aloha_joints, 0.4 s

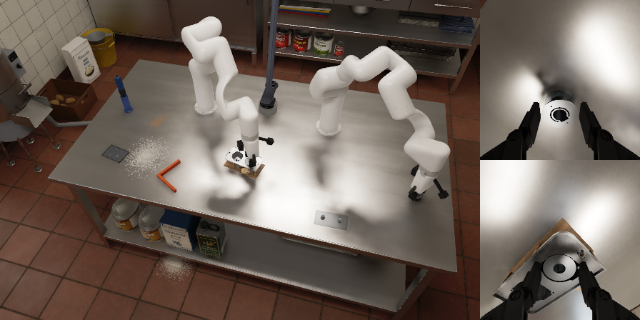R joints 43 19 1 120 0 41 -78, 418 20 834, 0 0 -100, 84 53 -1, 55. L joints -28 31 -25 112 20 40 -13, 394 750 795, 0 0 -100, 78 -62 0, 58. Camera 1519 353 2156, -62 -22 -76, -28 96 -4
[-0.482, 0.543, -0.441, 1.962, 0.347, 0.706, -0.233, 0.65, 0.759, 0.324, 0.016, 2.103, -0.008, 0.722, -1.355, 0.62]

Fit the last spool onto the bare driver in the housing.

[-0.482, 0.543, -0.441, 1.962, 0.347, 0.706, -0.233, 0.32, 0.759, 0.324, 0.016, 2.103, -0.008, 0.723, -1.355, 0.62]
